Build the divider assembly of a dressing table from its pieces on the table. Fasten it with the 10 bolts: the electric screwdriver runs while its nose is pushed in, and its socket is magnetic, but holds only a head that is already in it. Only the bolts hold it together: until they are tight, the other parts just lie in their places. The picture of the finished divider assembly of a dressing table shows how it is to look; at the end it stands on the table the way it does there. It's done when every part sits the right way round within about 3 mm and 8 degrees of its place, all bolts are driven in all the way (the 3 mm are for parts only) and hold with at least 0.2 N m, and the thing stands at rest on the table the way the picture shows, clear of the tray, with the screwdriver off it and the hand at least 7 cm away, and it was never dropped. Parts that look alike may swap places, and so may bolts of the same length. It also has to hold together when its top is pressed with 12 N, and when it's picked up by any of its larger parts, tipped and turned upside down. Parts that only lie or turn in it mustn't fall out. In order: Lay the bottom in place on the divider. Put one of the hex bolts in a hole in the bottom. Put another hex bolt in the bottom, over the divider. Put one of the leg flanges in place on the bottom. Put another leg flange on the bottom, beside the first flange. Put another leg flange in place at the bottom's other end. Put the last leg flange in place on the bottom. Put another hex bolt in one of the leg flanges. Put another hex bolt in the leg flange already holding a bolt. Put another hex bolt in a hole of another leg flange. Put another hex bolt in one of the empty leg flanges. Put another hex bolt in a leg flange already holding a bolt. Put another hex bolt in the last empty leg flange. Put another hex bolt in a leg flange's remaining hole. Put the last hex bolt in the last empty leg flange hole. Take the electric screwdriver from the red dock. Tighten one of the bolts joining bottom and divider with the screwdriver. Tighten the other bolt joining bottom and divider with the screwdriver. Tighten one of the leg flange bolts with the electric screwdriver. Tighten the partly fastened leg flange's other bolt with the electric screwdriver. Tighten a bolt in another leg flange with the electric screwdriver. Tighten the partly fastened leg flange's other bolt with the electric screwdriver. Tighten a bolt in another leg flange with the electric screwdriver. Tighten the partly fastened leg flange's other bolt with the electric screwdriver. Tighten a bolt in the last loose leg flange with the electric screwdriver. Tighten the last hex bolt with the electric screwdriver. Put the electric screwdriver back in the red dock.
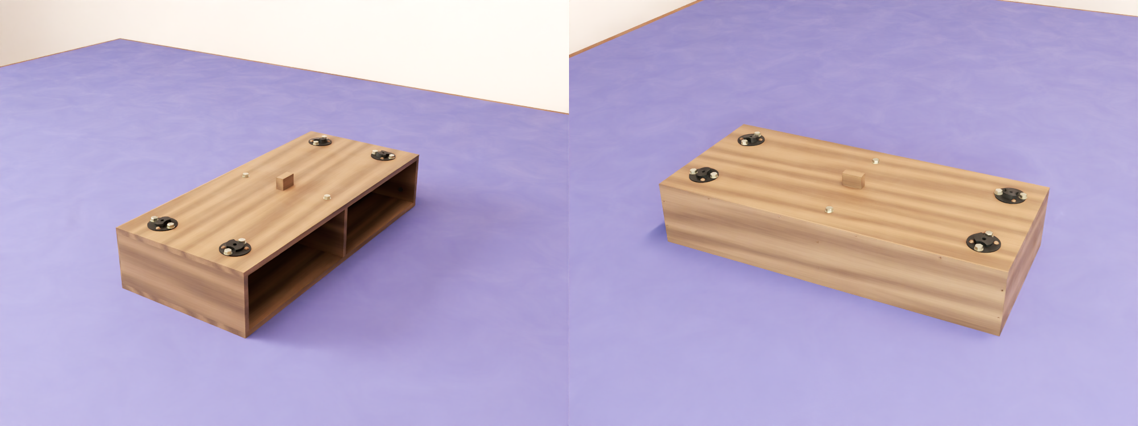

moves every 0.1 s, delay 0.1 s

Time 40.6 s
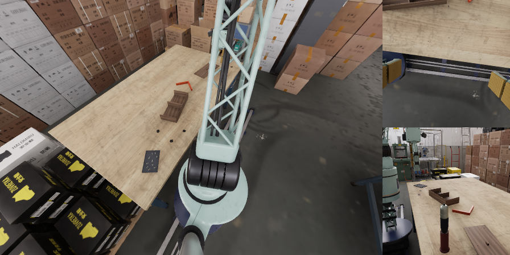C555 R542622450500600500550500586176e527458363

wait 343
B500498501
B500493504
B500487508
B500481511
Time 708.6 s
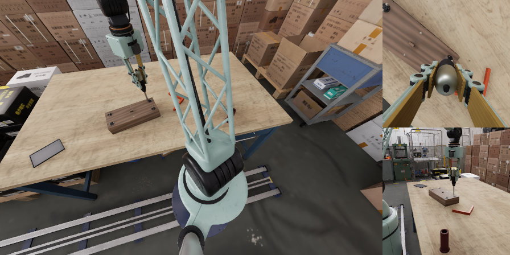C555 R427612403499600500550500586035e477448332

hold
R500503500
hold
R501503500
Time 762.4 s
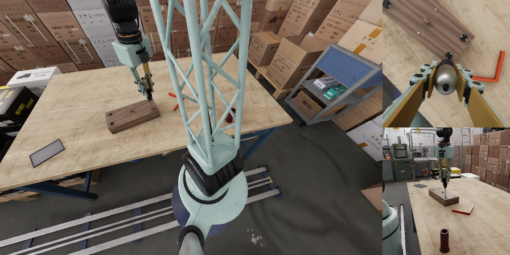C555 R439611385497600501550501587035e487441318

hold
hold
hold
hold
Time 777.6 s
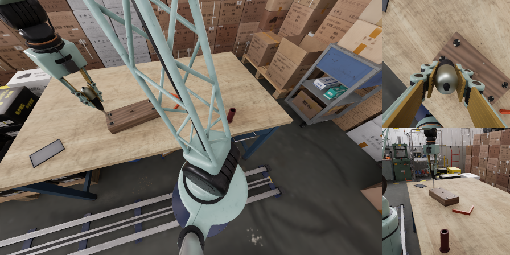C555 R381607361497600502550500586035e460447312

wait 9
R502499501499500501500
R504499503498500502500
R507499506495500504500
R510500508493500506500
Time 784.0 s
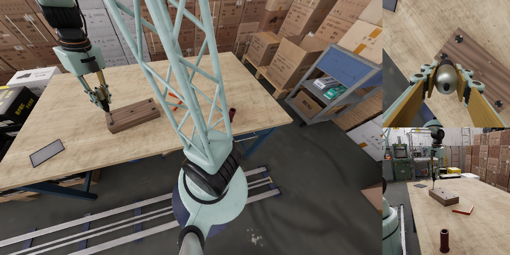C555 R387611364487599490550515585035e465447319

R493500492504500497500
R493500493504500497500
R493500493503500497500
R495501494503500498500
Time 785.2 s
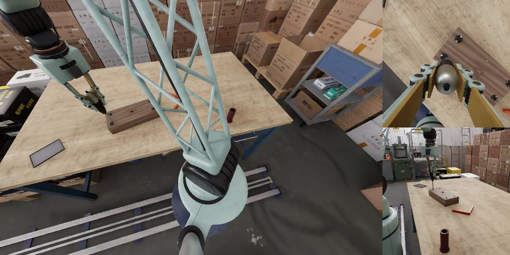C555 R383611359498600502551500586035e459447312

hold
hold
R499501500
R499502500
R499503500
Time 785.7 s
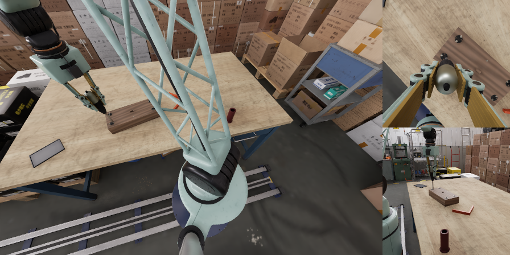C555 R383611359498600502551500586035e459447312

R500503499
R500503499
hold
hold
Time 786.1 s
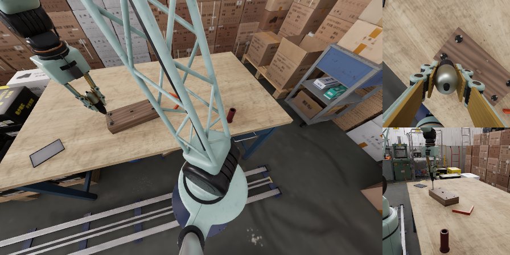C555 R383611359498600502551499586035e459447312

hold
hold
hold
hold
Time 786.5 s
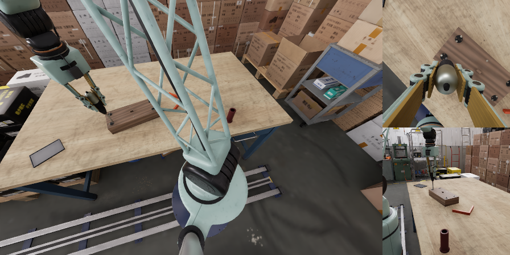C555 R383611359498600502551499586035e459447312

R499503500
hold
hold
hold
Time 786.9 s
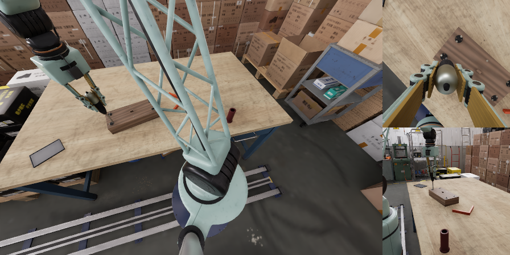C555 R383612359498600502551499586035e458448312

hold
R500503500
hold
hold
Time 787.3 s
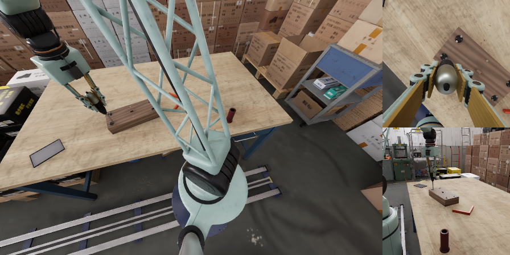C555 R383612359498600502551499586035e458448313

hold
hold
R499503499
hold
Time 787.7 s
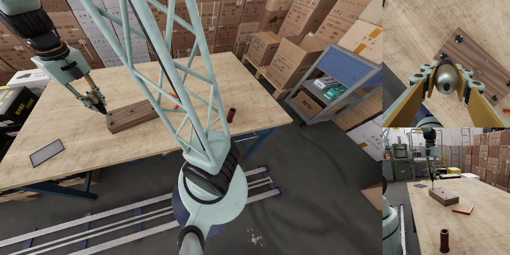C555 R383612359498600502551499586035e458448313

hold
hold
R500503500
hold
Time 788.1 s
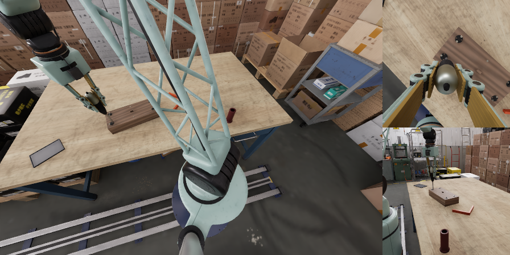C555 R383612359498600502551499586035e458448312

hold
hold
hold
R499503500
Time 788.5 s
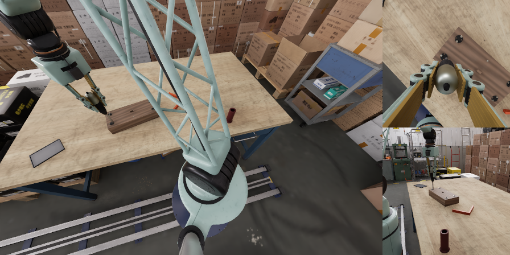C555 R383612359498600502551499586035e458448313

hold
hold
hold
hold
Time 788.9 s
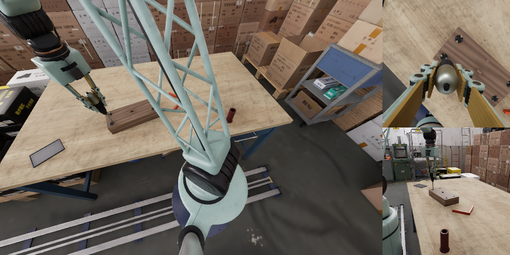C555 R383612359498600502551499586035e458448313

R500503500
hold
hold
hold
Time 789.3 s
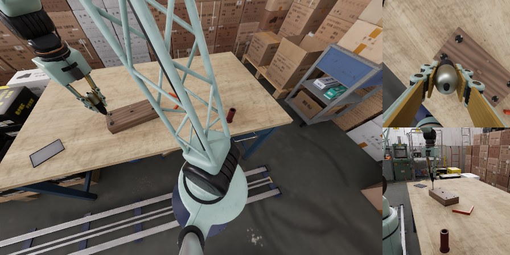C555 R383613359498600502551499586035e458448313

hold
R499503500
hold
hold
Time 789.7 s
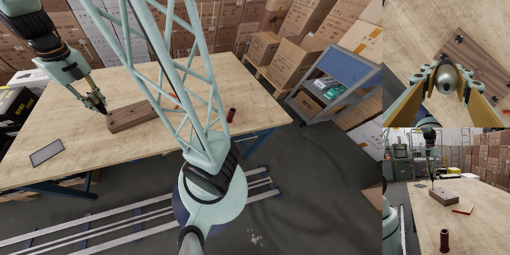C555 R383613359498600502550499586035e458448313

hold
hold
R499503499
hold
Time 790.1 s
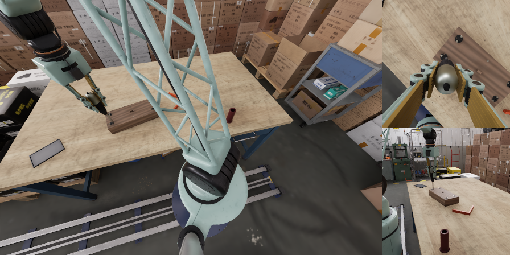C555 R383613359498600502551499586035e458448313

hold
hold
hold
hold
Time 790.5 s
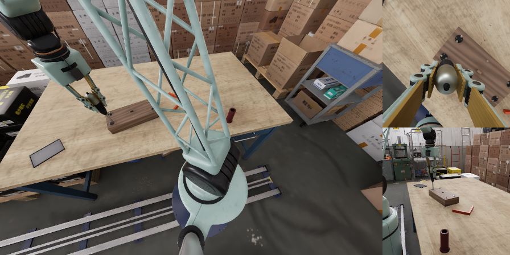C555 R383613359498600502551499586035e458448313

hold
hold
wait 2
R500502501
R501500502
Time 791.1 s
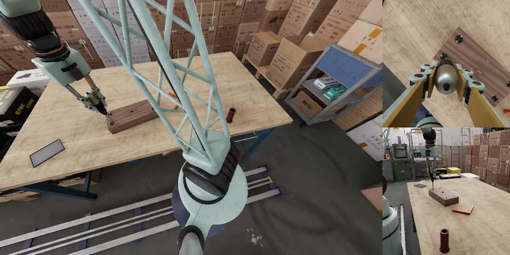C555 R383613359498600502551499586035e458448313

R502499503498500502500
R502499505498500502500
R503500506497500502500
R504501507497500502500
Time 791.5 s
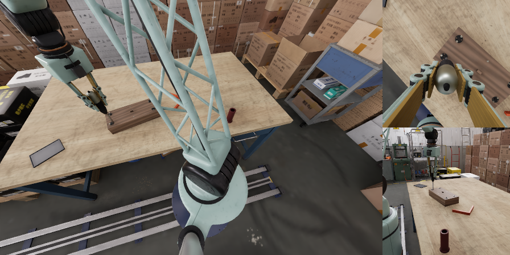C555 R384612360496600498550503586035e459448314

R506501508496500503500
R506502509495500503500
R506503511495500503500
R507503511495500502500
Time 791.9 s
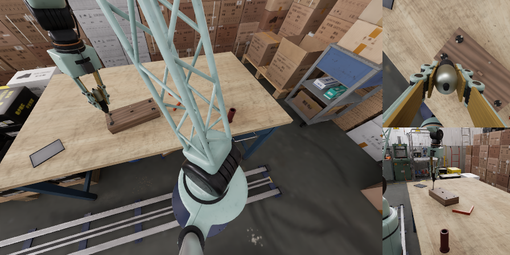C555 R386612364490599489549515586035e462448319

R507503510495500503500
R506505510495500502500
R506505510496500502500
R505505510496500501500
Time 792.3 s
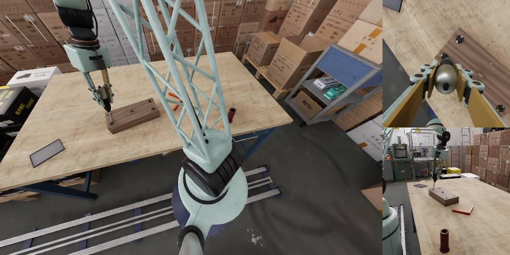C555 R388613368483596479548526584035e463450327

R506505510496500502500
R505506510496500502500
R505505509496500502500
R504505508497500501500
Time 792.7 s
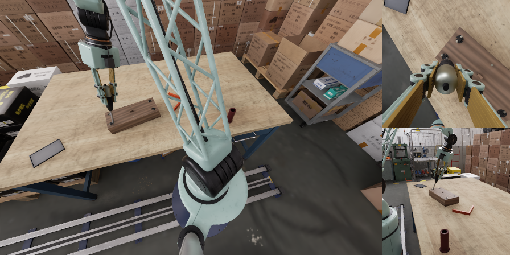C555 R391615372477592467545540580035e463453336

R504505506498500501500
R504504505498500501500
R502503504499500501500
R501502502499500500500
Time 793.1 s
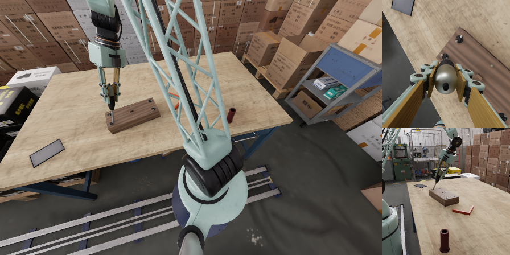C555 R392616375473588461543547577035e464456343

hold
R500500500
R501499499501500500500
R500497500
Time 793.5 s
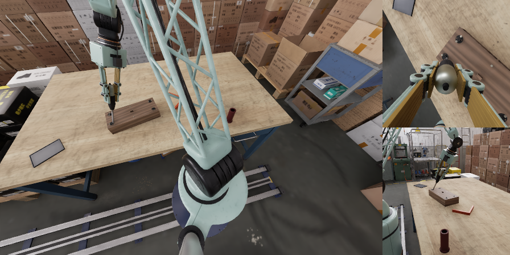C555 R393616375473588460543548576035e464457345

R500495499
R500493499
R501493500
hold
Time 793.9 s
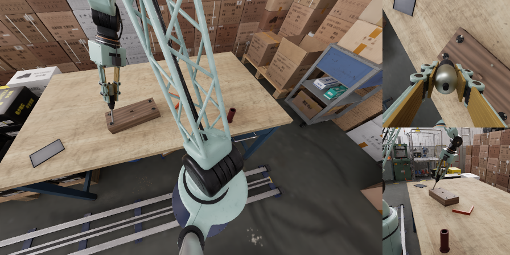C555 R393614375473588460543548577035e465456343

R500498500
R499500500499500500500
R500499500
hold
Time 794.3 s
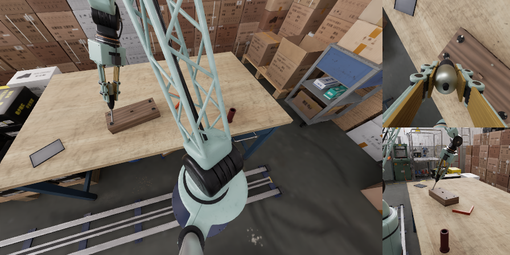C555 R393614375473588460543548576035e465456343

hold
hold
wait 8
R498497498502500499500
R495494495504500498500
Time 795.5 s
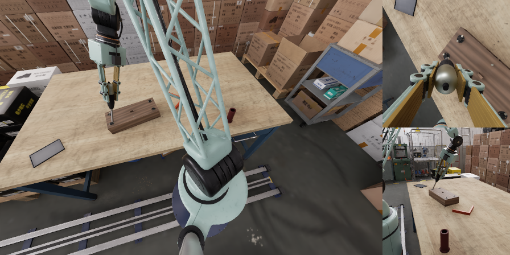C555 R393614375473588460543548576035e465456343

R492490490508500496500
R489487486511500494500
R485486482514501492500
R482487480515501491500
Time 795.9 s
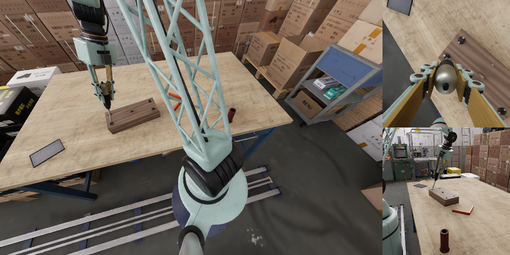C555 R389610370480594471546535581035e465452334

R481491479515500492500
R481494480514500493500
R483497482511500494500
R486498485509500495500
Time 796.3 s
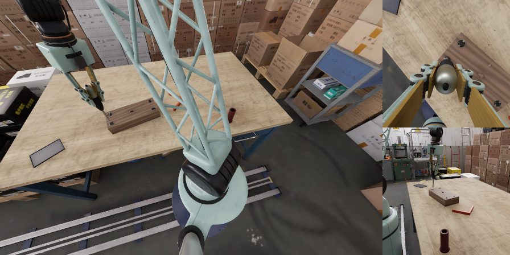C555 R382607363490599490550513586035e462448317

R490500490505500498500
R494500493503500499500
R497500497501500500500
hold
